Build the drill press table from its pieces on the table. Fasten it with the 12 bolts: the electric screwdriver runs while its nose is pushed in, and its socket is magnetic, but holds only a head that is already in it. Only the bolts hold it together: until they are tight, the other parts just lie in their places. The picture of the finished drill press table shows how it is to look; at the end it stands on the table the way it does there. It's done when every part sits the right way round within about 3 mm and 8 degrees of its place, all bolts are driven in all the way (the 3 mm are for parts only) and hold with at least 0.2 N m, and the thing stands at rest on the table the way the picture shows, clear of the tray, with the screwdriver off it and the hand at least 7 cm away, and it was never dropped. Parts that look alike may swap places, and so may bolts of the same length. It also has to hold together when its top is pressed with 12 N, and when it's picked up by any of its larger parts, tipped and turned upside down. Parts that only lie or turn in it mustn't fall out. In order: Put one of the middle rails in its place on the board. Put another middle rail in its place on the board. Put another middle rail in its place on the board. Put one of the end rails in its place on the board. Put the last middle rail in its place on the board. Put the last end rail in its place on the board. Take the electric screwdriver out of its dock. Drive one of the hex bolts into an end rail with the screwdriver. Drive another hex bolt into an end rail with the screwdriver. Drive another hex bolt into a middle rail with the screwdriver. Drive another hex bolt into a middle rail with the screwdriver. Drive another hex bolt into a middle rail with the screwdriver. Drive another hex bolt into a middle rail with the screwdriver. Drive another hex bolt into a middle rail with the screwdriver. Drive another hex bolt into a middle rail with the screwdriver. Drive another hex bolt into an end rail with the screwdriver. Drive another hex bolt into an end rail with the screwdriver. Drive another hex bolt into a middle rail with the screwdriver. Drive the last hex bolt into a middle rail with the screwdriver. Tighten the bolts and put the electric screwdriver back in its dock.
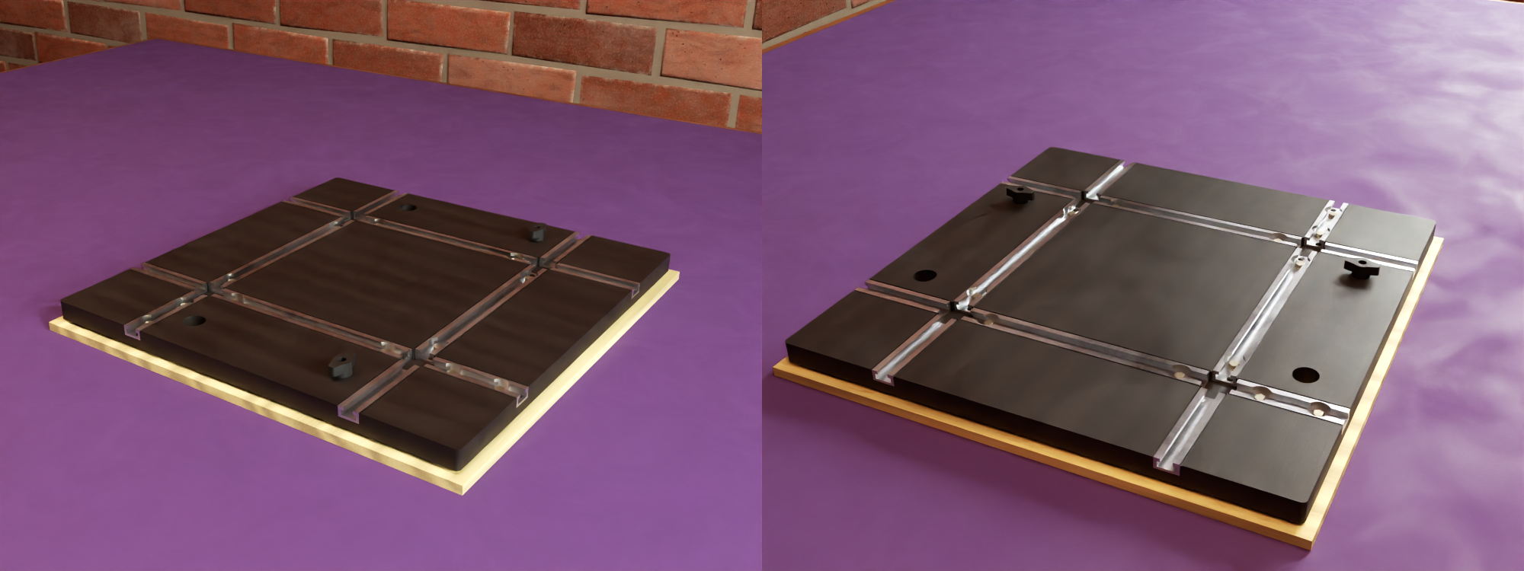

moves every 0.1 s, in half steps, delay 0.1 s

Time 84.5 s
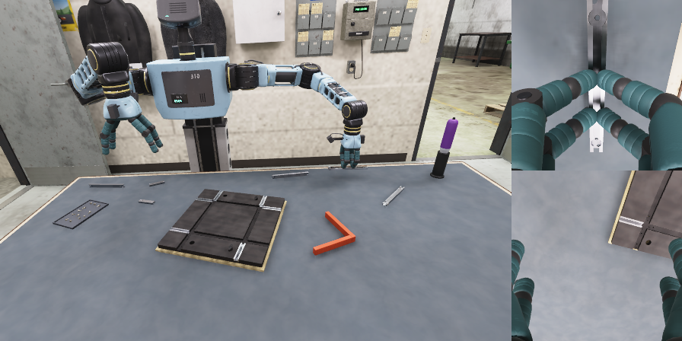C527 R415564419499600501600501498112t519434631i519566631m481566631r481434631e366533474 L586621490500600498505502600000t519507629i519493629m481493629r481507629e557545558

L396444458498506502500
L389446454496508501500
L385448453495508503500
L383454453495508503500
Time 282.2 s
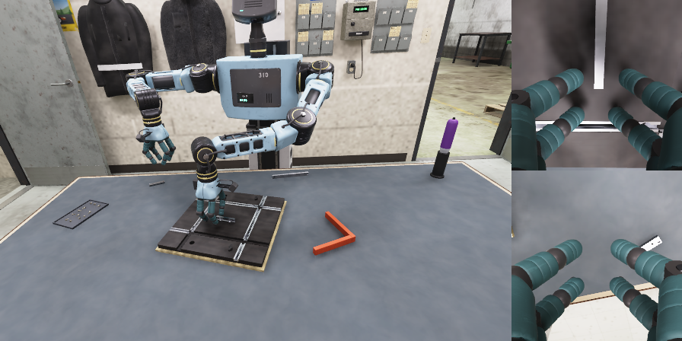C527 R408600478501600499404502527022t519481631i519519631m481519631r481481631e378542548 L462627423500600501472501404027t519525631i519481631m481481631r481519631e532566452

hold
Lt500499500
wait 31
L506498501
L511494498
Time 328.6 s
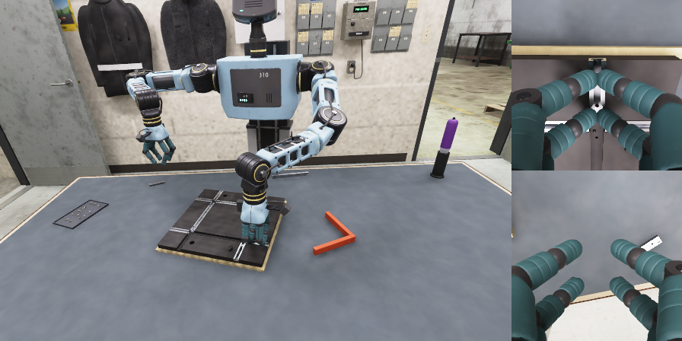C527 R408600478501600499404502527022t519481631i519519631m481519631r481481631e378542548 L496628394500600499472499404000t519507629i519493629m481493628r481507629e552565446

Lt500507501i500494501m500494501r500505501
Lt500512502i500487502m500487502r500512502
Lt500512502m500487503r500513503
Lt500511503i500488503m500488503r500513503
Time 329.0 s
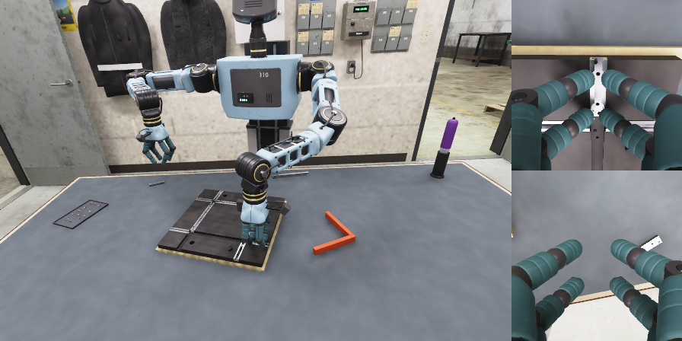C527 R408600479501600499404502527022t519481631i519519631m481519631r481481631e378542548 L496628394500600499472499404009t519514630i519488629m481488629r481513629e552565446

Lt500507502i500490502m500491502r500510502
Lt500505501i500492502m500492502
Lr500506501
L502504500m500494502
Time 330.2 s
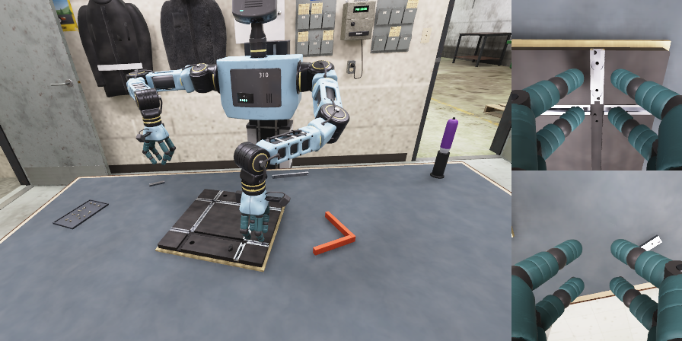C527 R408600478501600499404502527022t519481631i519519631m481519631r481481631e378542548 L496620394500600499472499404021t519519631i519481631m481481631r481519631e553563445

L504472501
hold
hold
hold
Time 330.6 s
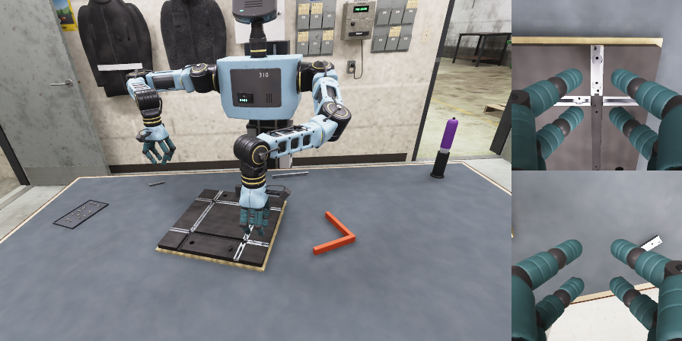C527 R408600478501600499404502527022t519481631i519519631m481519631r481481631e378542548 L496616394500600499472499404022t519519631i519481631m481480631r481519631e554561444

hold
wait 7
B500495504
B500486511
B501476519
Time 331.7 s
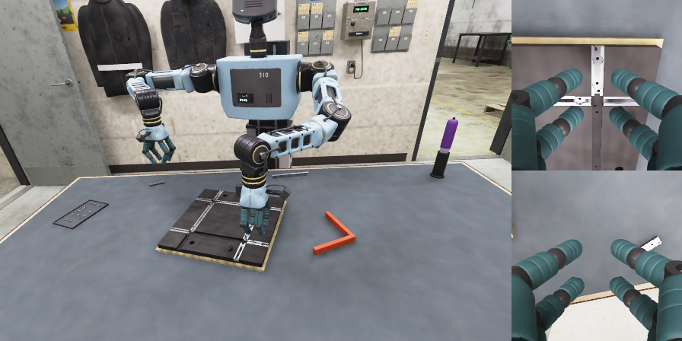C527 R408600478501600499404501526022t519481631i519519631m481519631r481481631e377542548 L496616394500600499473499404022t519519631i519481631m481480631r481519631e554561445

B501468526
B501460533
B502454539
B503448543
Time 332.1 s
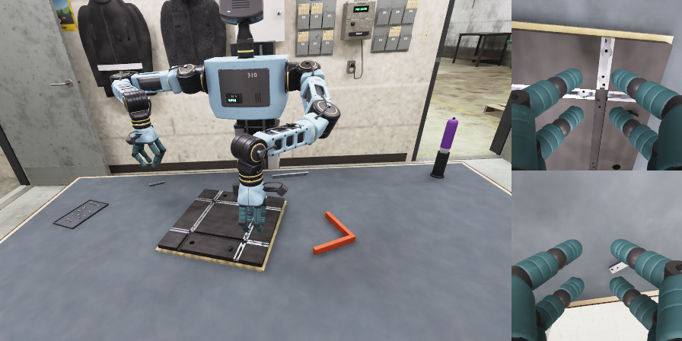C527 R398600473501600499402501518022t519481631i519519631m481519631r481481631e364542541 L494616397500600499481499402022t519519631i519481631m481480631r481519631e548561452

B503443546
B503439550
B503437552
L500498502 B503437552
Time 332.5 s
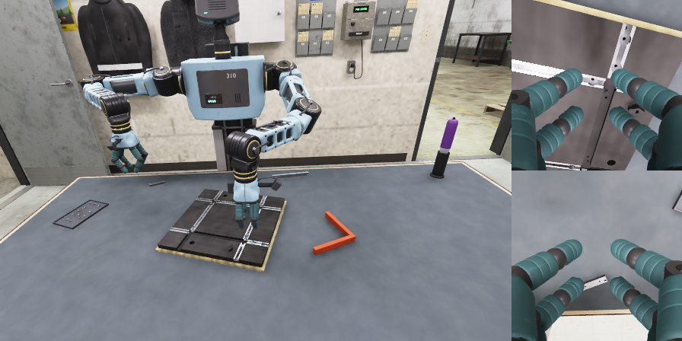C527 R385600463501600499400501503022t519481631i519519631m481519631r481481631e342542525 L490616401500600499496499400022t519519631i519481631m481480631r481519631e536561463

Le498492498 B503438551
B503440549
B503444546
B503449542
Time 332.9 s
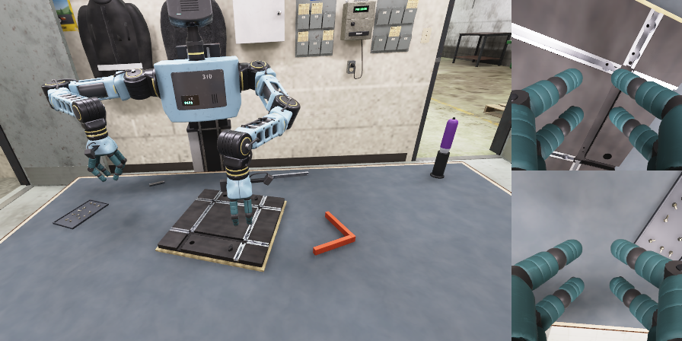C527 R372600450502600500401502488022t519481631i519519631m481519631r481481631e320542505 L485616406501600500511499401022t519519631i519481631m481480631r481519631e522560473

B502455537
B501462531
B501470525
B501479518
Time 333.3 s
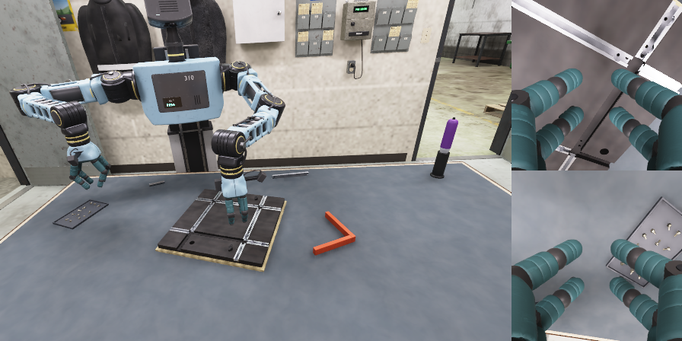C527 R364600440502600500403502478022t519481631i519519631m481519631r481481631e305542488 L482616408501600500522499402022t519519631i519481631m481480631r481519631e510560479

B500488510
hold
hold
hold
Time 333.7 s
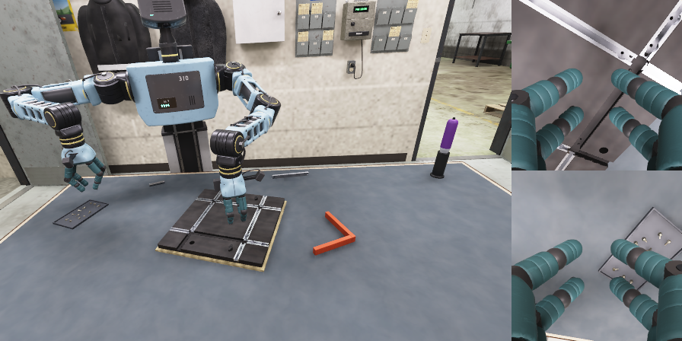C527 R363600437502600500403502475022t519481631i519519631m481519631r481481631e302542482 L481616408501600500524499403022t519519631i519481631m481480631r481519631e507560481

hold
hold
hold
hold
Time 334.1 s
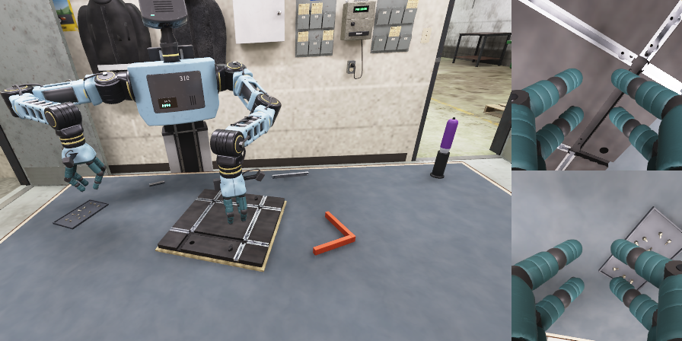C527 R363600437502600500403502475022t519481631i519519631m481519631r481481631e302542483 L481616408501600500524499403022t519519631i519481631m481480631r481519631e506560481

hold
hold
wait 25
L503498507
L509498516
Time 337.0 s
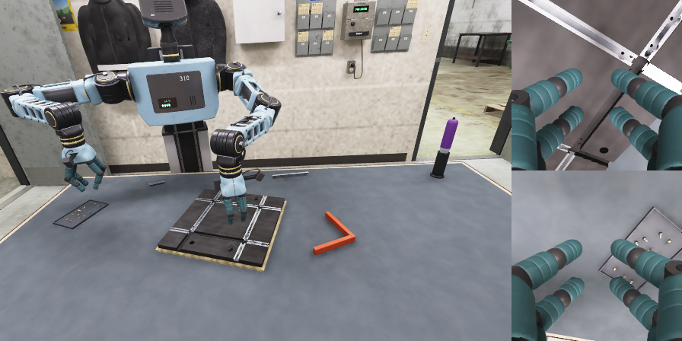C527 R363600437502600500403502475022t519481631i519519631m481519631r481481631e302542483 L481616408501600500524499403022t519519631i519481631m481480631r481519631e506560481

L518498532498502500500
L530496551496502499500
L540496572494504501500
L552494593494504501500
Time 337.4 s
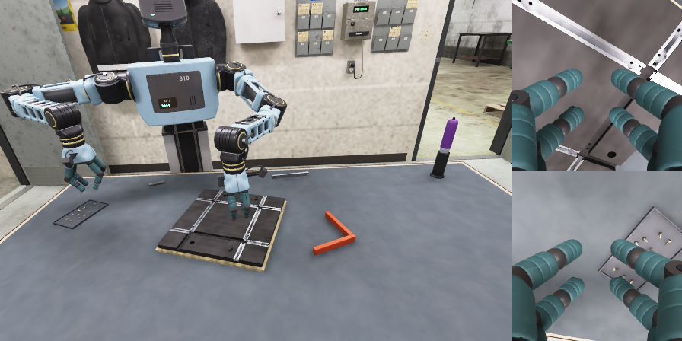C527 R363600437502600500403502475022t519481631i519519631m481519631r481481631e302542483 L484616413501600498523498403022t519519631i519481631m481480631r481519631e512561484

L559496606494504501500
L564496616494504499500
L563498617494504499500
L563498619494506499500
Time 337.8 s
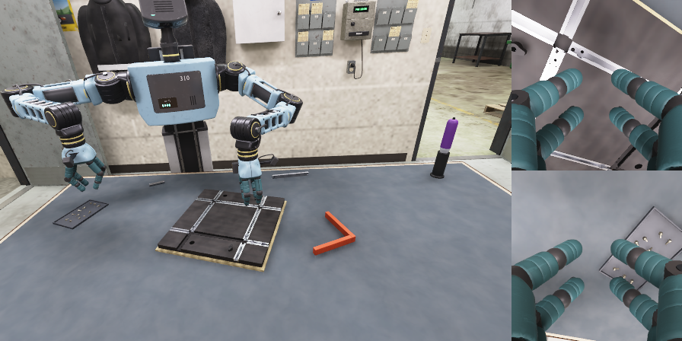C527 R363600437502600500403502475022t519481631i519519631m481519631r481481631e301541483 L494615430501600492521492403022t519519631i519481631m481480631r481519631e528564499

L563498619496506501500
L563498619496506501500
L563500617494506499500
L563504617494506499500
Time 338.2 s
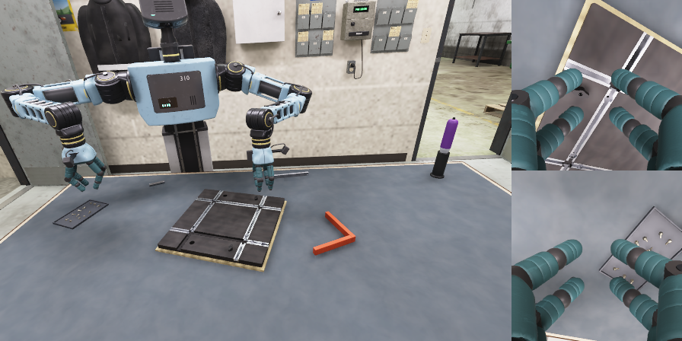C527 R363600437502600500403502475022t519481631i519519631m481519631r481481631e302542483 L504615449501599488518488402022t519519631i519481631m481480631r481519631e540560519

L564506616494504499500
L566508616494504499500
L566510616494504499500
L566514616494506499500
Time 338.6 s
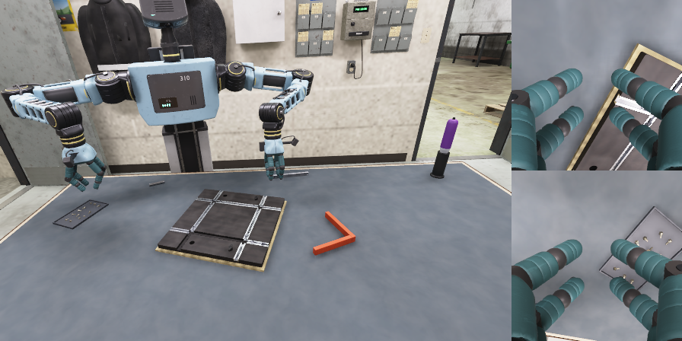C527 R363600438502600500403502475022t519481631i519519631m481519631r481481631e302542482 L515616468502599483515483403022t519519631i519481631m481480631r481519631e547549542

L562516613494506499500
L559518608494506499500e463400597
L553520599494504499500
L544524583494502499500
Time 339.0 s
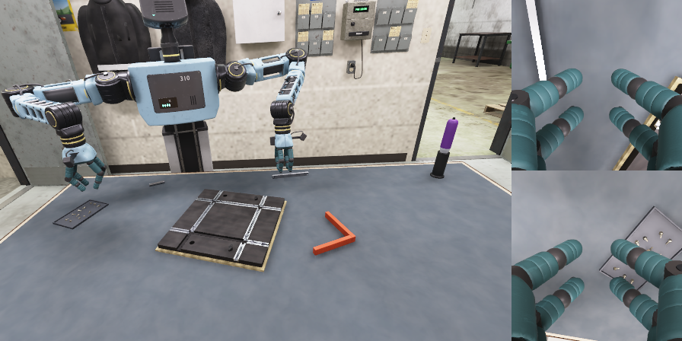C527 R363600438502600500403501475022t519481631i519519631m481519631r481481631e302542482 L525619486502598479512479403022t519519631i519481631m481480631r481519631e544531561

L532528562496502499500
L522534541
L513532525
L507528514
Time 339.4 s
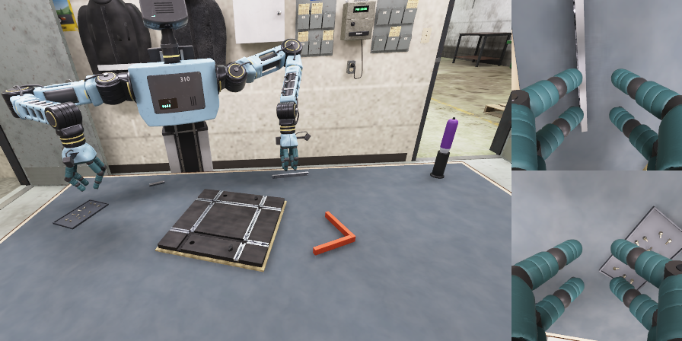C527 R363600438502600500403501475022t519481631i519519631m481519631r481481631e302542482 L531624495502597477511477403022t519519631i519481631m481480631r481519631e539522568

L503518507
L500510502500500500500
hold
hold
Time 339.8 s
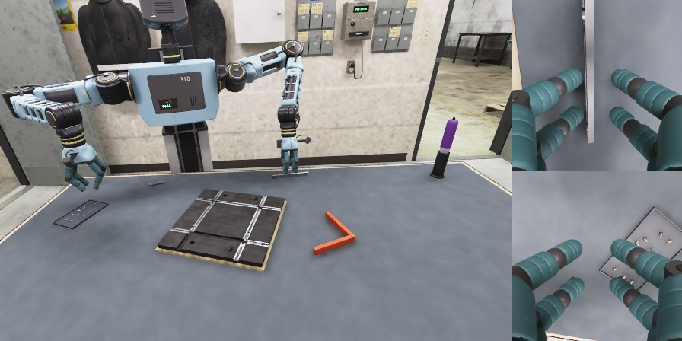C527 R363600437502600500403501475022t519481631i519519631m481519631r481481631e302542482 L531627496502597477510477403022t519519631i519481631m481480631r481519631e540523567

hold
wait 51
L502500502506500501500
L504502501518500502500
L504508499530500502500
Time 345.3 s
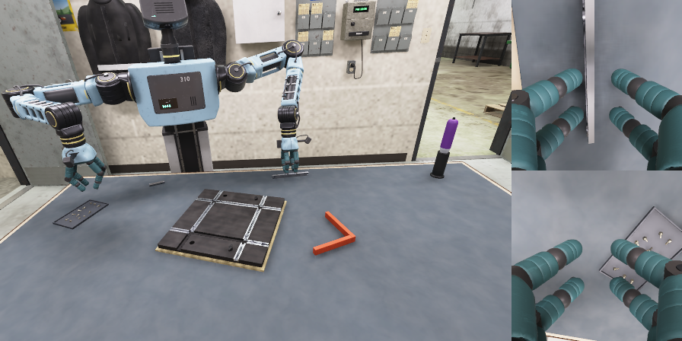C527 R363600437502600500403501475022t519481631i519519631m481519631r481481631e302542482 L531627497502598479511479403022t519519631i519481631m481480631r481519631e540524567

L504516499538500504500
L502518498534500503500
L500518498522500503500
L499512496
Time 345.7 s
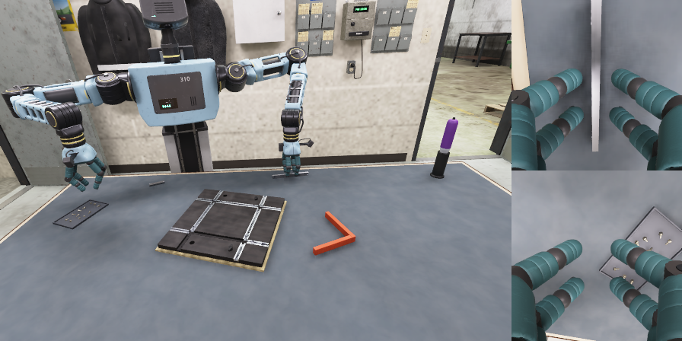C527 R363600437502600500403501475022t519481631i519519631m481519631r481481631e302542482 L532630497500600498511498401022t519519631i519481631m481480631r481519631e543530561

L499506494
L500502490
L501500488
L501500488
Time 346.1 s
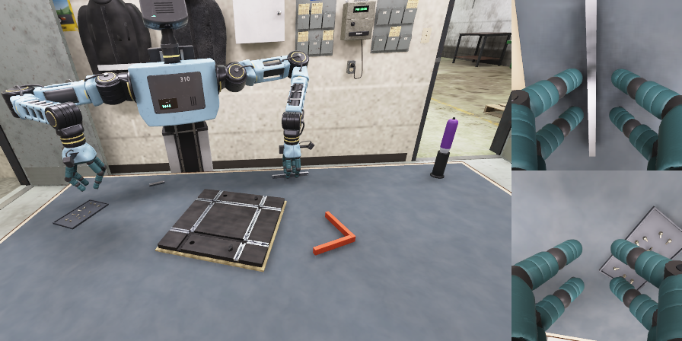C527 R363600438502600500403501475022t519481631i519519631m481519631r481481631e302542482 L532631495499600500511501401022t519519631i519481631m481480631r481519631e544534559

L501498488
L500498492
L499496496
L500494502
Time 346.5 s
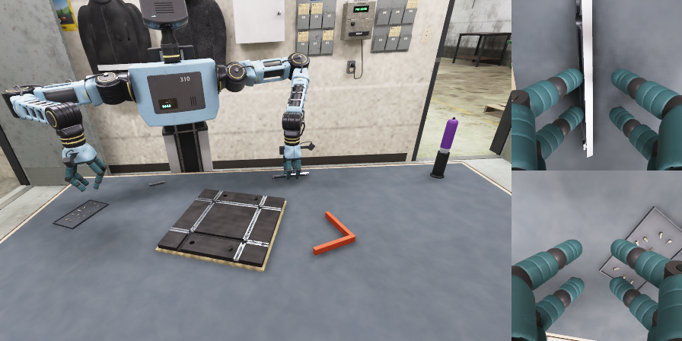C527 R363600437502600500403501475022t519481631i519519631m481519631r481481631e302542482 L532631493499600500511500401022t519519631i519481631m481480631r481519631e545535557

L499494506
L498494508
hold
hold
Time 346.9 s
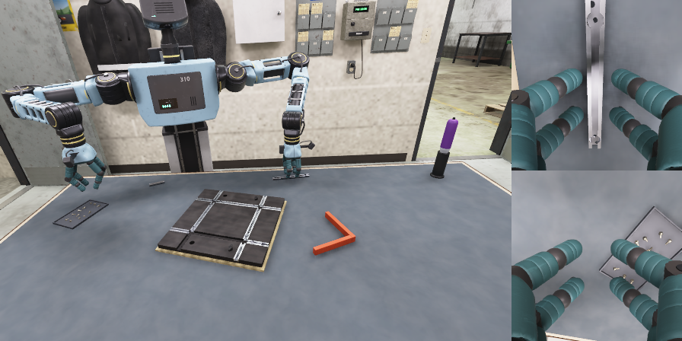C527 R363600438502600500403501475022t519481631i519519631m481519631r481481631e302542482 L532630494499600500511500401022t519519631i519481631m481480631r481519631e545535558

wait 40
L500502502
L498504502
L498506502
L498506502
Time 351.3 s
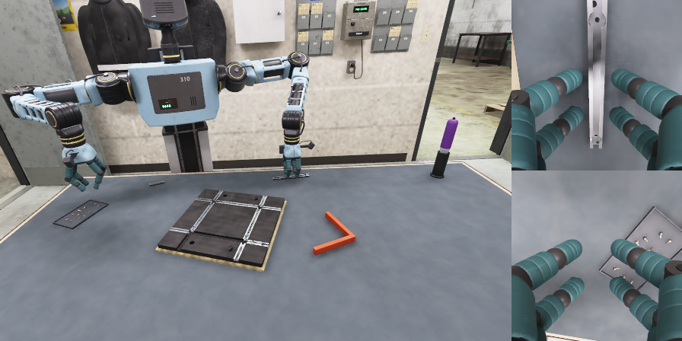C527 R363600437502600500403501475022t519481631i519519631m481519631r481481631e302542482 L532630494499600500511500401022t519519631i519481631m481480631r481519631e545535558

L500506502
L500506500
L500508500
L500508500
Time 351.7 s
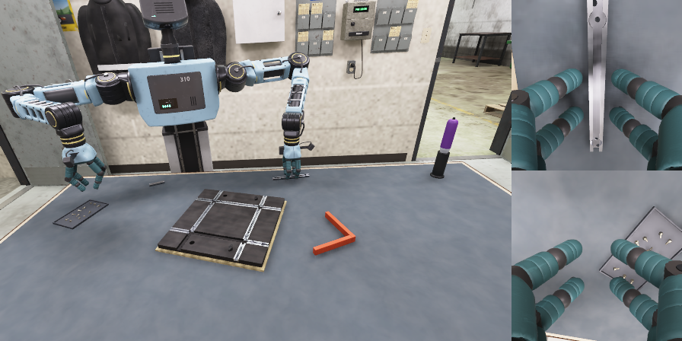C527 R363600437502600500403501475022t519481631i519519631m481519631r481481631e302542482 L532632494499600500511500401022t519519631i519481631m481480631r481519631e545535558

L500508502
L500506502
L500498502
hold
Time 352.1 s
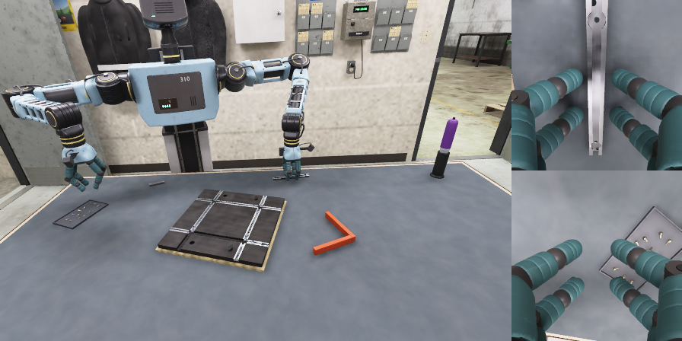C527 R363600438502600500403501475022t519481631i519519631m481519631r481481631e302542482 L532633494500600500511500401022t519519631i519481631m481481631r481519631e545536557

Li500499500
hold
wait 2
L500500502t500495500i500505500m500505500r500496500
hold
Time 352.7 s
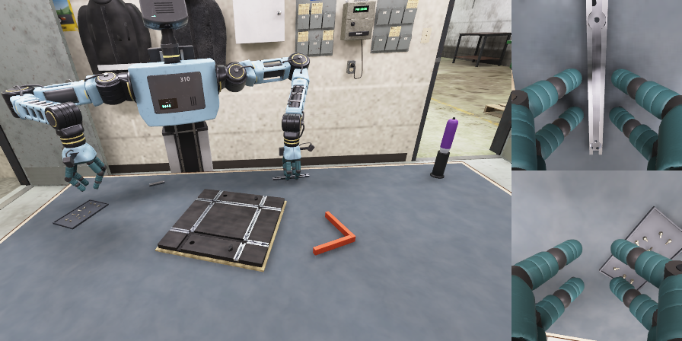C527 R363600438502600500403501475022t519481631i519519631m481519631r481481631e302542482 L532632494499600500511500401022t519519631i519480631m481480631r481519631e545536557

Li500505500m500505500r500496500
Lt500498499i500504499m500504499r500497499
Lt500494498i500510497m500510497r500491497
Lt500490496i500516493m500516493r500484494
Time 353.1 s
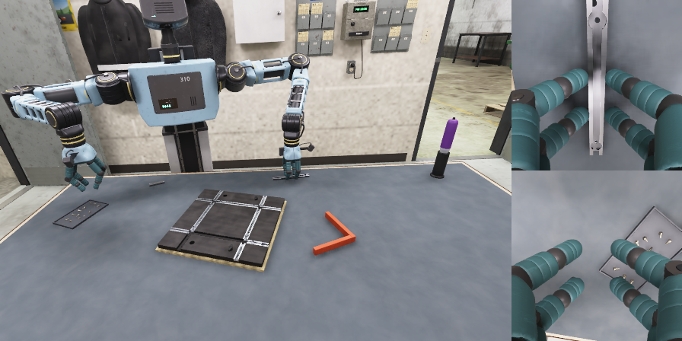C527 R363600437502600500403501475022t519481631i519519631m481519631r481481631e302542482 L532633494499600500511500401012t519514630i519486631m481486631r481515630e545536557

Lt500487494i500520490m500520490r500480491
Lt500492497i500512495m500511495r500489496
Lm500507497
Lt500496499i500508497m500509497r500492497
Lt500495499i500509496m500510496r500490496
Lt500494498i500511495m500511495r500489495
Lt500493497i500512494m500512494r500488494
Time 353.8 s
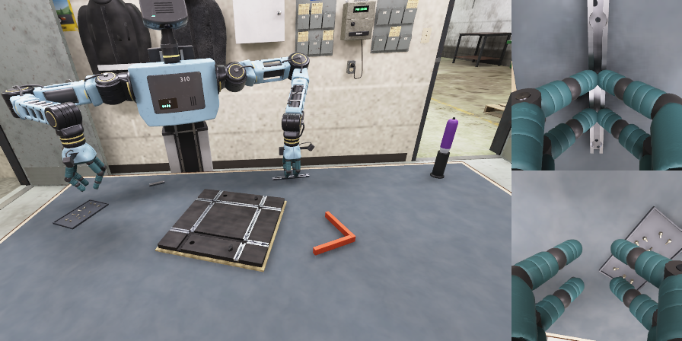C527 R363600437502600500403501475022t519481631i519519631m481519631r481481631e302542482 L532632494499600500511500401000t519507628i519493628m481493629r481507628e545535557

Li500513493m500513493r500487493
Lt500492496i500514492m500515492r500486492
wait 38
L500500502
L500496502
L500486502
L498476502
L498462502
L497450504
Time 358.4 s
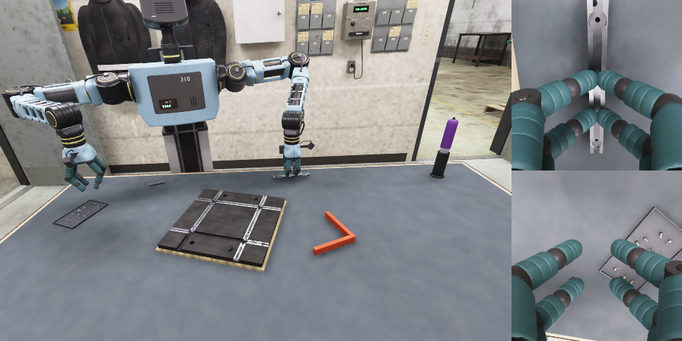C527 R363600437501600500403501475022t519481631i519519631m481519631r481481631e302542482 L532630494499600500511500401000t519507628i519493628m481493629r481507628e545534558

L499444504
L499442504
L500450502
L500458500
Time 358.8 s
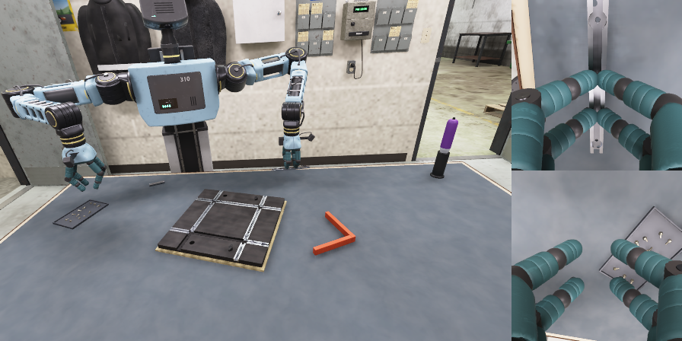C527 R363600437502600500403501475022t519481631i519519631m481519631r481481631e302542482 L532621494500600500511500401000t519507628i519493628m481493629r481507628e543530561

L500472500
L500484500
hold
hold
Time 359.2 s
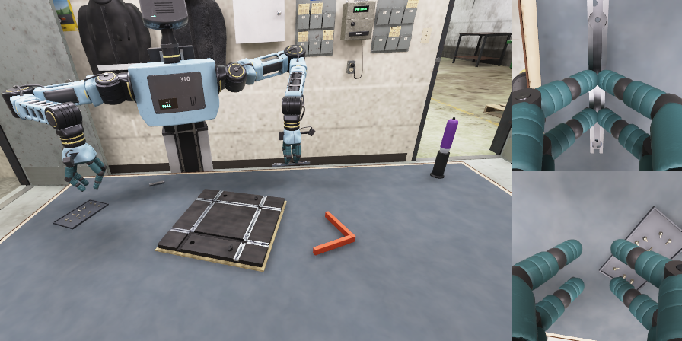C527 R363600437502600500403501475022t519481631i519519631m481519631r481481631e302542482 L532616494500600500511500401000t519507628i519493628m481493629r481507628e542528563

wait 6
B500501498
B499505491
B499511480
B499517468
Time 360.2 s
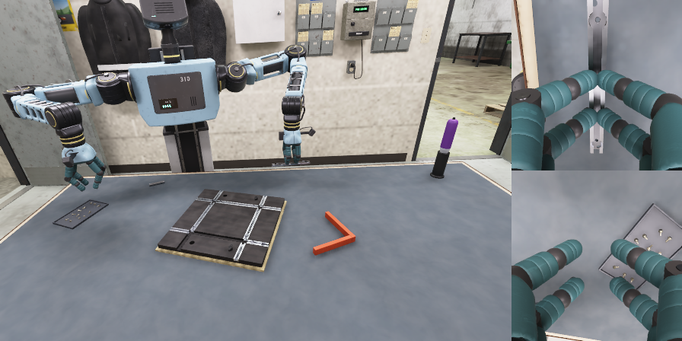C527 R362600439502600500403502477022t519481631i519519631m481519631r481481631e302542484 L532616492500600500509500400000t519507628i519493628m481493629r481507628e543528562

B498522458
B497528448
B497532440
B498536433
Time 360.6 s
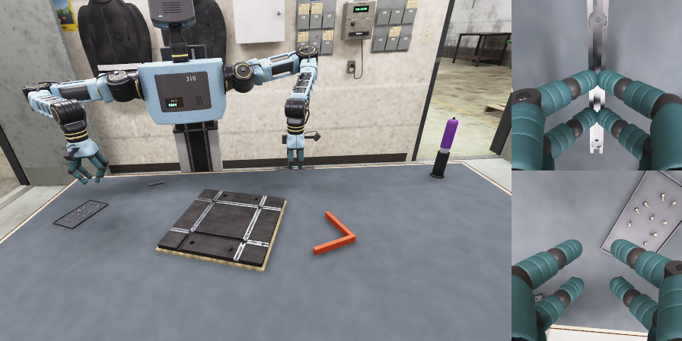C527 R358600451502600500400502491022t519481631i519519631m481519631r481481631e304542501 L534616480500600500495500400000t519507628i519493628m481493629r481507628e554528549

B498538428
B498540424
B498542423
B498542422
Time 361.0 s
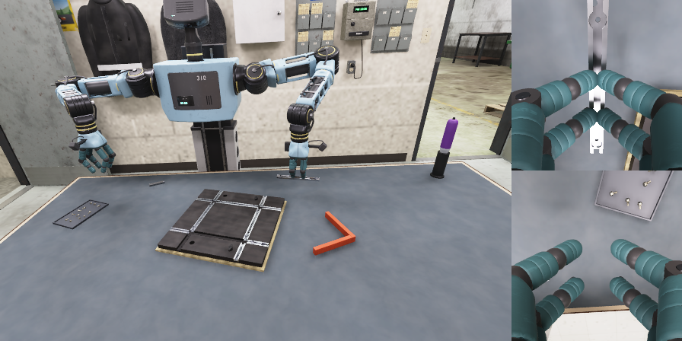C527 R356600470501600499401502513022t519481631i519519631m481519631r481481631e314542531 L534616461500600501473500404000t519507628i519493628m481493629r481507628e568528524

B498541423
B498539427
B498536432
B498533438
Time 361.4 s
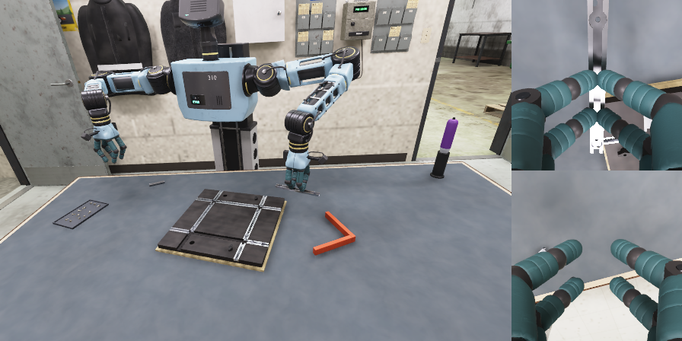C527 R359600490501600499406501535022t519481631i519519631m481519631r481481631e331542559 L530616441500600501452500412000t519507628i519493628m481493629r481507628e577528494

B497529445
B498524454
B498519465
B499513476
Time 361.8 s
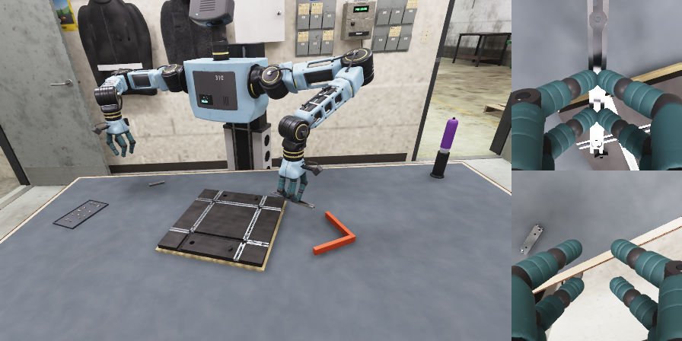C527 R363600504501600499413501549022t519481631i519519631m481519631r481481631e348542577 L524616428500600501439500421000t519507628i519493628m481493629r481507628e579528472

B499507487
hold
hold
hold
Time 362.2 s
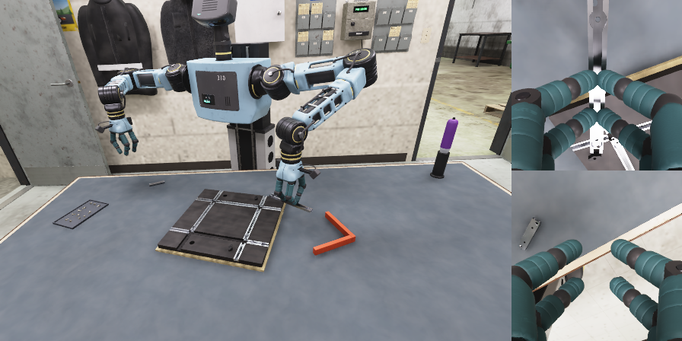C527 R364600506501600499415501552022t519481631i519519631m481519631r481481631e353542582 L522616425500600501436500423000t519507628i519493628m481493629r481507628e579528466

hold
hold
hold
hold
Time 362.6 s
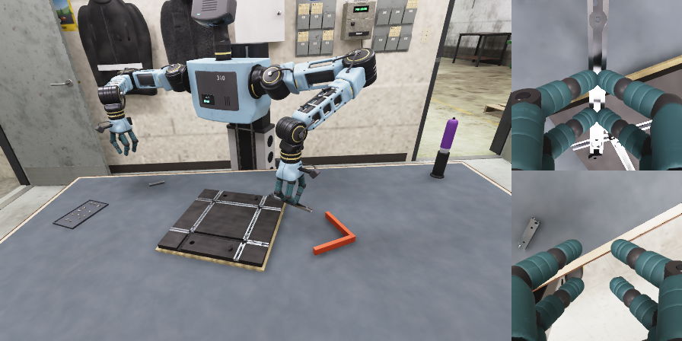C527 R364600506501600499415501552022t519481631i519519631m481519631r481481631e353542582 L522616425500600501436500423000t519507628i519493628m481493629r481507628e579528466

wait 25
L494498499500498500500
L485498495500496500500
L466496487502492498500
L449494479504488499500
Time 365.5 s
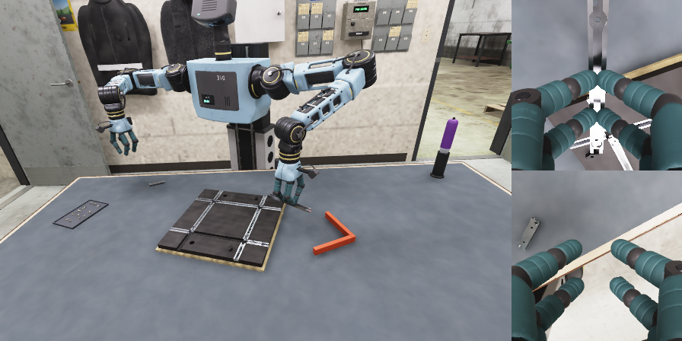C527 R364600506501600499415501552022t519481631i519519631m481519631r481481631e353542582 L521616425500600501437501422000t519507628i519493628m481493629r481507628e578529465

L425492470504484499500
L406494462505480497500
L389496456507478497500
L382498451507476495500
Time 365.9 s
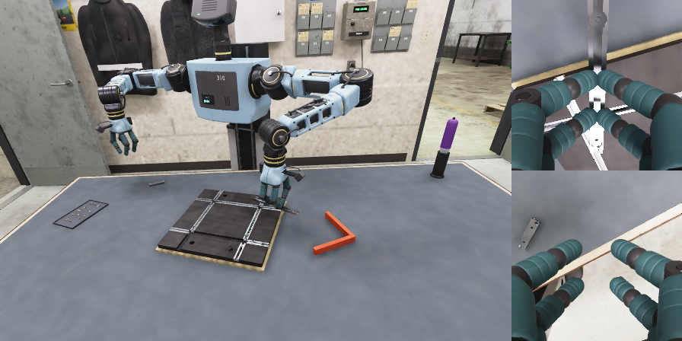C527 R364600506501600499415501552022t519481631i519519631m481519631r481481631e353542582 L508615419501600504445504417000t519507628i519493628m481494629r481507628e574540456

L378500450507476495500
L377504452505474495500
L379508454505474495500
L383512455505476495500
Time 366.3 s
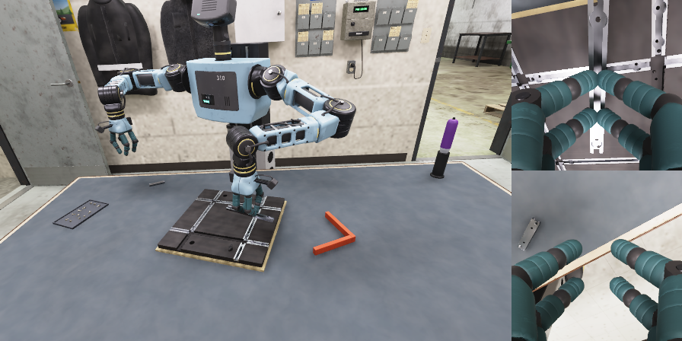C527 R364600506501600499415501552022t519481631i519519631m481519631r481481631e353542582 L488616411503600510458510410000t519507628i519494628m481494628r481507628e557558442

L394520461503478496500i500514493
L410528469503482496500e400522471
L433534478500486498500
L457536483500490500500r500486493
